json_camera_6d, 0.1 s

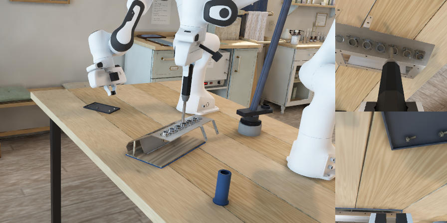R -254 -87 1767, 26 97 -1, 60 -16 79, 10. L 71 -137 1326, -9 94 32, -36 26 -90, 28. Camera 595, 8 -95 -31
{"right": {"position": [-0.254, -0.087, 1.767], "rotation": [-0.758, 0.210, 0.618, 0.598, -0.156, 0.786], "gripper": 0.010}, "left": {"position": [0.071, -0.137, 1.326], "rotation": [0.929, 0.197, -0.313, -0.358, 0.263, -0.896], "gripper": 0.028}}

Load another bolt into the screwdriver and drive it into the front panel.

{"right": {"position": [-0.270, -0.085, 1.785], "rotation": [-0.948, 0.158, 0.277, 0.261, -0.114, 0.959], "gripper": 0.010}, "left": {"position": [0.071, -0.138, 1.326], "rotation": [0.929, 0.196, -0.314, -0.358, 0.263, -0.896], "gripper": 0.000}}
